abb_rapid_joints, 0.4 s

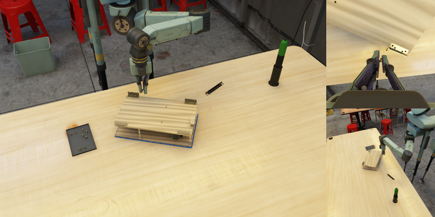R joints -61 95 75 130 77 98 118, 578 -30 844, 0 0 -100, -15 -99 0, 6. Torso joints 571. Base. Camera 1618 -281 1713, -70 23 -68, 34 94 -3
MoveAbsJ [-60.6,94.5,74.6,130.2,76.5,98.5,117.5], vmax, fine, tool0;
g_MoveTo 6.0;
Set_torso [570.8];
Set_base [0.0,0.0,0.0];

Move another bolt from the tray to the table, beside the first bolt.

MoveAbsJ [-60.6,90.5,80.1,131.5,82.9,97.2,132.9], vmax, fine, tool0;
g_MoveTo 0.3;
